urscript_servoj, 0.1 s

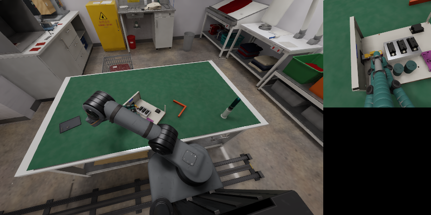R joints -44 -12 60 92 -85 78 98, 570 269 85, 57 -60 -55, -44 -80 41, 9. Torso joints 707. Base. Camera 12 152 772, 58 -13 -80, -22 -98 0
servoj([-0.7666, -0.2164, 1.0504, 1.5977, -1.4826, 1.3650, 1.7049])
rq_move(237)
set_torso([0.707])
set_base([0.000, 0.000, 0.0000])

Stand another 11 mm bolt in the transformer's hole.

servoj([-0.7786, -0.2194, 1.0907, 1.5706, -1.5137, 1.4060, 1.7192])
rq_move(243)
